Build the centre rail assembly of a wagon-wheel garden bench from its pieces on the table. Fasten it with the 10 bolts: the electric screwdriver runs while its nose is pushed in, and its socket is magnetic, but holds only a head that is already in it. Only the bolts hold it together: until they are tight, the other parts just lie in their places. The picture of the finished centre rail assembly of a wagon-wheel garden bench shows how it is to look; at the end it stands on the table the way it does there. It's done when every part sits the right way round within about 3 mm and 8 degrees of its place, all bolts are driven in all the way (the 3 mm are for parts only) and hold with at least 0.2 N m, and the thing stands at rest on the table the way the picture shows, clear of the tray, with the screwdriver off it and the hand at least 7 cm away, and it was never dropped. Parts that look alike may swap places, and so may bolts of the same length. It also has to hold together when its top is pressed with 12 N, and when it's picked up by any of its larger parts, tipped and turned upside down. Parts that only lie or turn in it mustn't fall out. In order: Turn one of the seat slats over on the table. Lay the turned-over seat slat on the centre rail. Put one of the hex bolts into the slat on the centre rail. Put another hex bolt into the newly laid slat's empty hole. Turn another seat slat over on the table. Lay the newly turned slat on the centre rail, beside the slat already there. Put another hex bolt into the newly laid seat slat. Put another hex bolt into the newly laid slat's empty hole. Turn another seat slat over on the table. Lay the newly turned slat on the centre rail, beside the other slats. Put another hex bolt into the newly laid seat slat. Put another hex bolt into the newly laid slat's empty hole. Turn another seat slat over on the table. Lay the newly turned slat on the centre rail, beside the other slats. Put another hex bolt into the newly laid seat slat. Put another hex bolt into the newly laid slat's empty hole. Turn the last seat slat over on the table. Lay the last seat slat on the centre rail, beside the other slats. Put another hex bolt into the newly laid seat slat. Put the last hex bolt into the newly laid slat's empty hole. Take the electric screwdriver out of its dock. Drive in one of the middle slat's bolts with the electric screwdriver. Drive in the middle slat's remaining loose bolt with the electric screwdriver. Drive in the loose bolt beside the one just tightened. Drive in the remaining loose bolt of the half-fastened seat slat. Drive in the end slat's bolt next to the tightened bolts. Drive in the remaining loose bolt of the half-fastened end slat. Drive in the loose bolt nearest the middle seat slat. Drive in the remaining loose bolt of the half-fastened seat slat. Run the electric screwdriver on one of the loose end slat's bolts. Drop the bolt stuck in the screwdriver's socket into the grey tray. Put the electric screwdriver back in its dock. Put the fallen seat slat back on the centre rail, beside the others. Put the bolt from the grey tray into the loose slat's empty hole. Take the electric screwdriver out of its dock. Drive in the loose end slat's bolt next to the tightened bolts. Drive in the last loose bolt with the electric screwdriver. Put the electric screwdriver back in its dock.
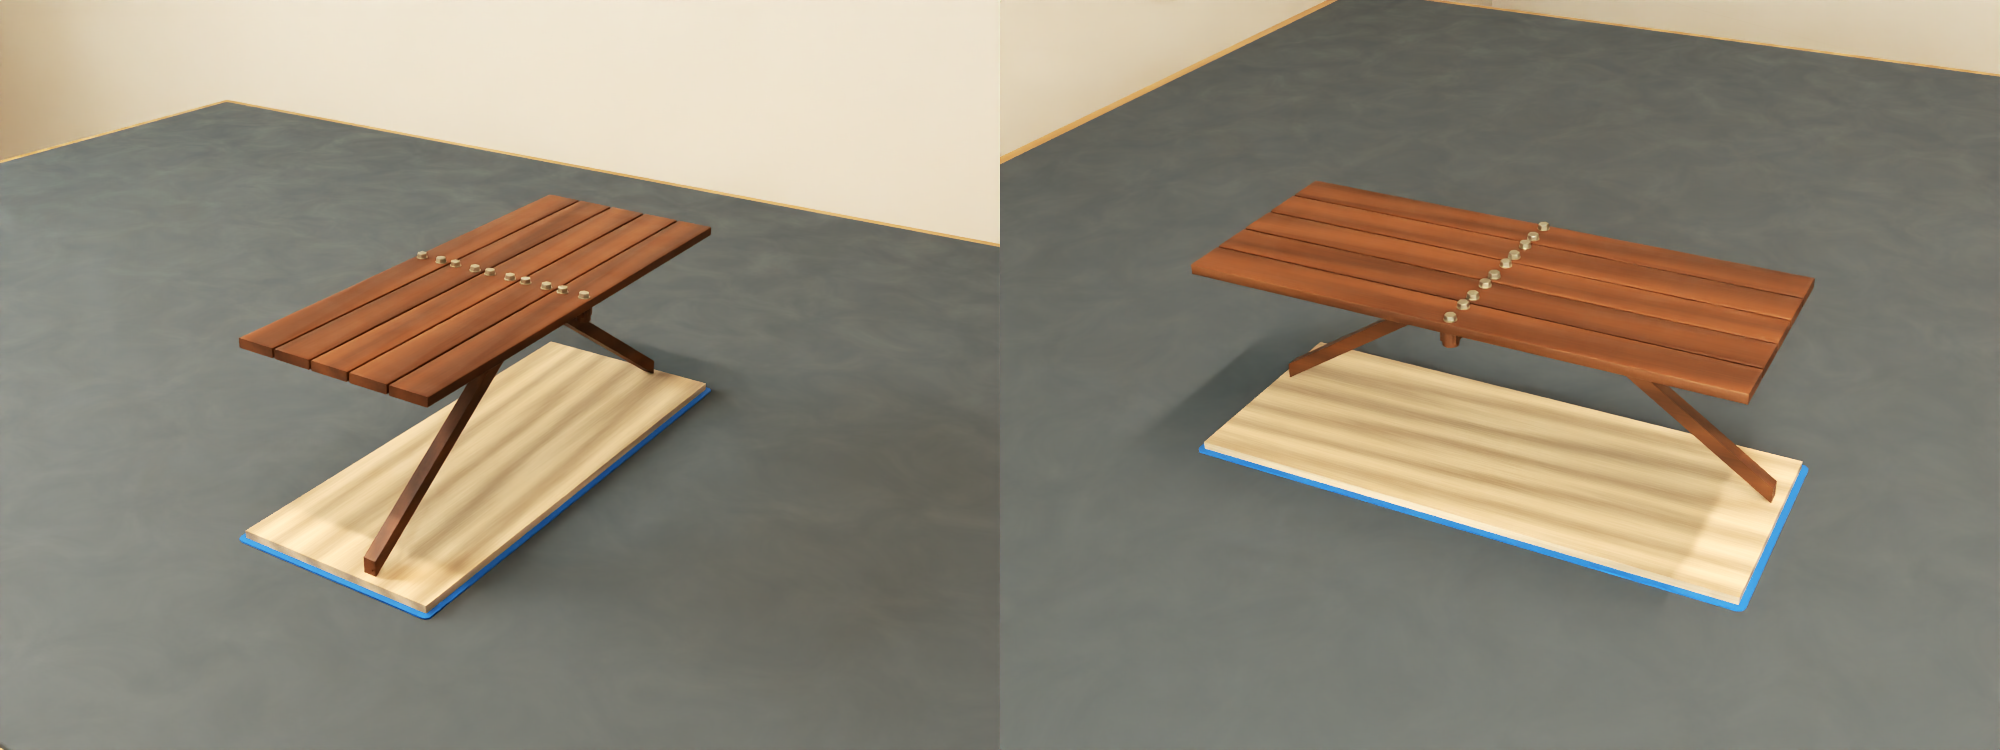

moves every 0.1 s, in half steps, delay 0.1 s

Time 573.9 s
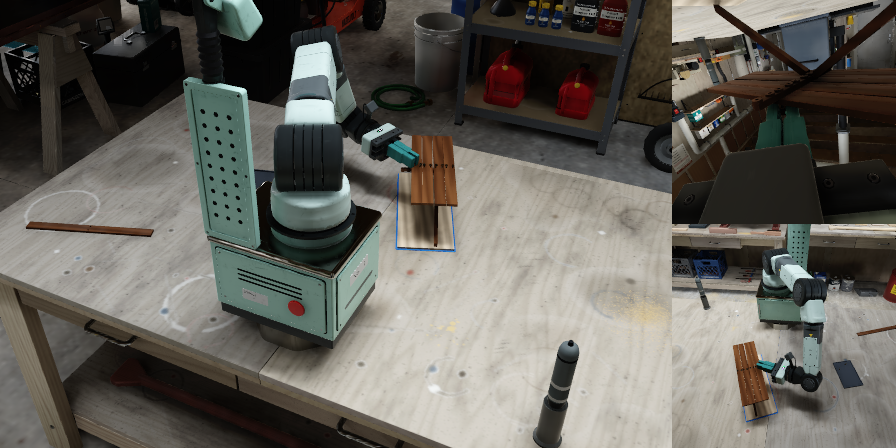C535 R542716616570512430571500571006e486644608

hold
hold
hold
hold
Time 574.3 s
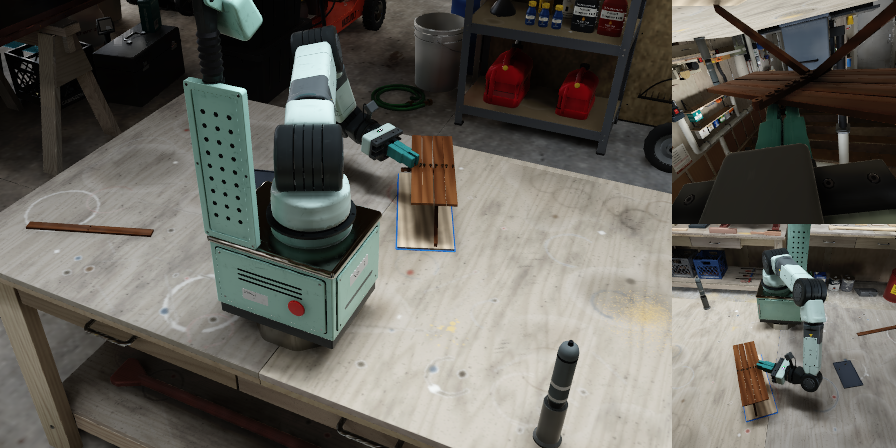C535 R542716616570512430571500571006e486644608

hold
hold
hold
hold
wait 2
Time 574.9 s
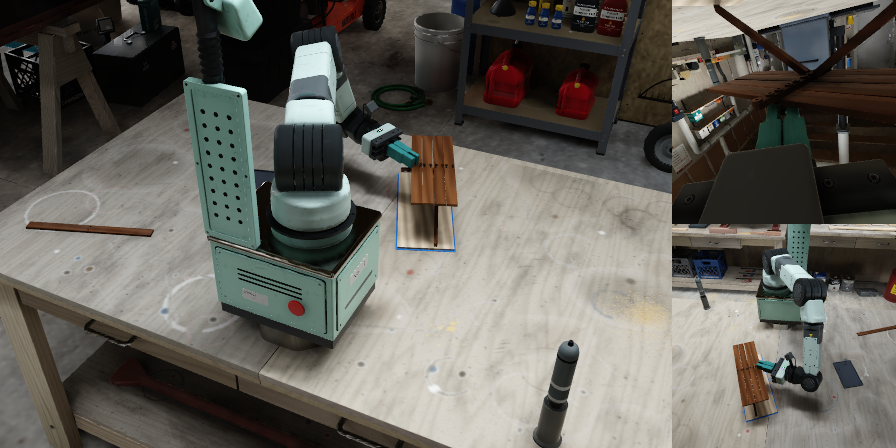C535 R542716616570512430571500571006e486644608

hold
hold
hold
hold
